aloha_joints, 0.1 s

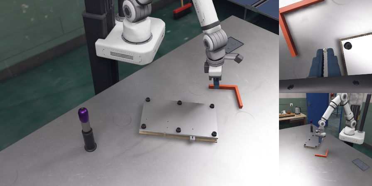R joints 34 28 115 17 29 -51, 503 -257 870, 22 2 -98, 5 -100 -1, 6. Torso joints 455. Base. Camera 449 -1152 1651, -22 67 -71, 95 31 0
[0.586, 0.487, 2.009, 0.296, 0.498, -0.884, 0.06, 0.455, 0.000, 0.000, 0.000]

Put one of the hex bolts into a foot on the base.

[0.683, 0.533, 2.009, 0.578, 0.415, -1.222, 0.05, 0.455, 0.000, 0.000, 0.000]
